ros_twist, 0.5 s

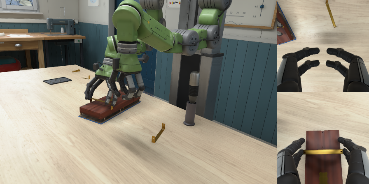R 540 0 75, 44 17 -88, 33 -94 -2, 89, tips 18 -57 148, 18 49 148, -18 64 147, -18 -65 147. L 581 243 166, 0 -1 -100, -1 100 -1, 16, tips 19 16 130, 18 -16 131, -18 -16 131, -18 16 130. Base. Camera 1005 799 423, -62 -72 -32, -77 64 5

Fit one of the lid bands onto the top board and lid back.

right_twist: {linear: {x: 0.000, y: 0.000, z: -0.014}, angular: {x: 0.00, y: 0.00, z: 0.00}}
right_gripper: {position: 0.090}
right_thumb: {thumb_x: 0.000, thumb_y: 0.000, thumb_z: 0.000}
right_index: {index_x: 0.000, index_y: 0.000, index_z: 0.000}
right_middle: {middle_x: 0.000, middle_y: 0.000, middle_z: 0.000}
right_ring: {ring_x: 0.000, ring_y: 0.000, ring_z: 0.000}
left_twist: {linear: {x: 0.000, y: 0.000, z: 0.000}, angular: {x: 0.00, y: 0.00, z: 0.00}}
left_gripper: {position: 0.015}
left_thumb: {thumb_x: 0.000, thumb_y: 0.000, thumb_z: 0.000}
left_index: {index_x: 0.000, index_y: 0.000, index_z: 0.000}
left_middle: {middle_x: 0.000, middle_y: 0.000, middle_z: 0.000}
left_ring: {ring_x: 0.000, ring_y: 0.000, ring_z: 0.000}
cmd_vel: {linear: {x: 0.000, y: 0.000}, angular: {z: 0.000}}
